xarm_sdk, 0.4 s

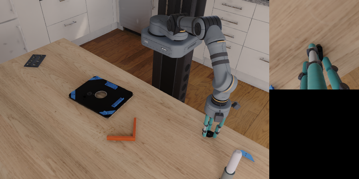R 357 538 787, 0 0 -100, 6 -100 0, 37. Base. Camera 1124 775 1651, -56 -52 -64, -68 74 0
arm.set_servo_cartesian([357.3, 538.0, 786.9, -180.0, 0.1, 3.5])
arm.set_gripper_position(248)
base.move(0.0, 0.0, 0.0)

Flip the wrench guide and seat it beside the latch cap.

arm.set_servo_cartesian([357.5, 538.1, 820.5, -180.0, 0.1, 3.6])
arm.set_gripper_position(185)
